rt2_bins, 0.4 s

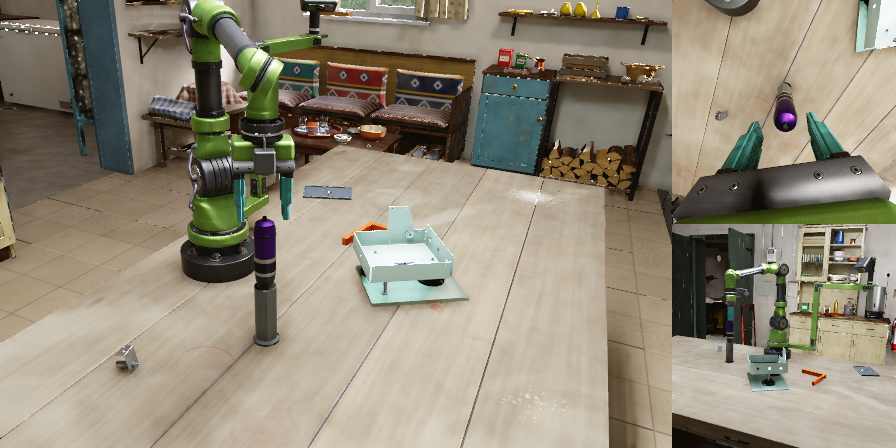R 236 -193 1012, 0 0 -100, 81 59 0, 62. Camera 668 -895 1361, -36 84 -41, 91 41 4

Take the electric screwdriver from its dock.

0 129 128 120 128 128 128 80
